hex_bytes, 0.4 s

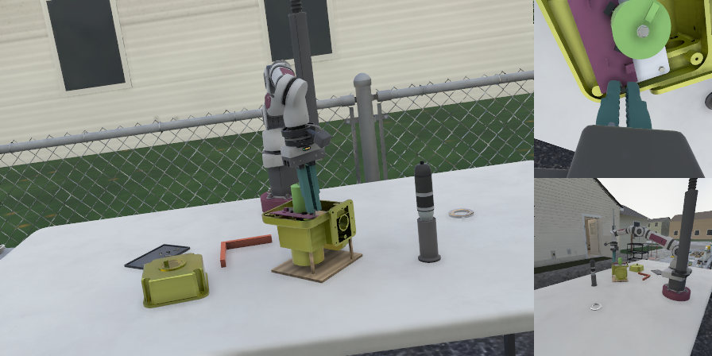R 51 340 1139, 7 100 3, 90 -7 42, 6. Camera 1258, -3 23 97, 99 14 0

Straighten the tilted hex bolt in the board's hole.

8017E87FD6EB80B993FF7
